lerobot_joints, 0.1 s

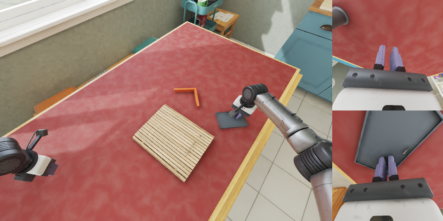R joints 59 39 -66 57 70 -82 58, 623 -385 17, -4 3 -100, 69 73 -1, 8. L joints 64 89 -83 129 77 -76 33, 330 420 129, 0 0 -100, -15 -99 0, 16. Torso joints 383. Base. Head 0 58. Camera 229 0 679, 54 0 -84, 0 -100 0
{"right_j1.pos": 59.5, "right_j2.pos": 38.8, "right_j3.pos": -65.9, "right_j4.pos": 57.2, "right_j5.pos": 70.4, "right_j6.pos": -82.1, "right_j7.pos": 58.4, "right_grip.pos": 9, "left_j1.pos": 64.1, "left_j2.pos": 88.8, "left_j3.pos": -82.8, "left_j4.pos": 129.4, "left_j5.pos": 77.3, "left_j6.pos": -76.1, "left_j7.pos": 33.2, "left_grip.pos": 17, "t1.pos": 383.3, "forward.pos": 0.0, "left.pos": 0.0, "turn_left.pos": 0.0, "pan.pos": -0.3, "tilt.pos": 57.6}

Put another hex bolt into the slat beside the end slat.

{"right_j1.pos": 59.3, "right_j2.pos": 38.8, "right_j3.pos": -65.8, "right_j4.pos": 57.2, "right_j5.pos": 70.4, "right_j6.pos": -82.0, "right_j7.pos": 58.3, "right_grip.pos": 0, "left_j1.pos": 64.1, "left_j2.pos": 88.8, "left_j3.pos": -82.8, "left_j4.pos": 129.4, "left_j5.pos": 77.3, "left_j6.pos": -76.1, "left_j7.pos": 33.3, "left_grip.pos": 17, "t1.pos": 383.2, "forward.pos": 0.1, "left.pos": 0.1, "turn_left.pos": 0.0, "pan.pos": -0.4, "tilt.pos": 57.6}
